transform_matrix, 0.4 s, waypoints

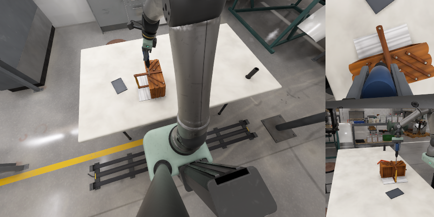R 540 82 332, 7 25 -96, 96 -27 0, 34. Base. Camera -11 134 795, 39 -11 -91, -28 -96 0
matrix: 0.256 0.964 0.069 0.540 0.930 -0.265 0.255 0.082 0.264 -0.001 -0.964 0.332; gripper: 0.034
base: 0.000 0.000 0.000

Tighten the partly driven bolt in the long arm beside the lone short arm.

matrix: 0.256 0.964 0.069 0.540 0.930 -0.265 0.254 0.082 0.263 -0.001 -0.965 0.328; gripper: 0.024
